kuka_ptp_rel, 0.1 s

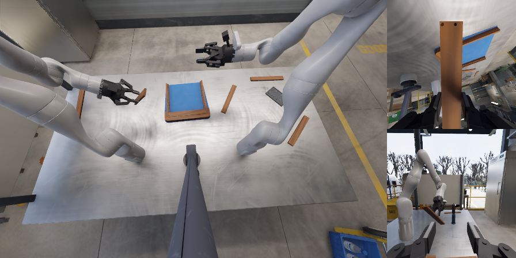R joints -17 31 -14 121 -81 86 151, 423 -68 370, 1 100 -2, 100 -1 1, 56. L joints -48 24 -13 125 -39 75 -10, 317 279 231, -1 -83 -56, 94 -20 27, 34. Camera -104 -3 800, 36 -2 -93, -6 -100 0

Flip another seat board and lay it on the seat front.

R: PTP_REL {A1 -0.06, A2 0.01, A3 -0.03, A4 -0.02, A5 0.04, A6 0.01, A7 -0.01}
L: PTP_REL {A1 1.89, A2 0.92, A3 -1.21, A4 0.30, A5 -3.33, A6 0.03, A7 -1.57}
L: GRIP(22.7)
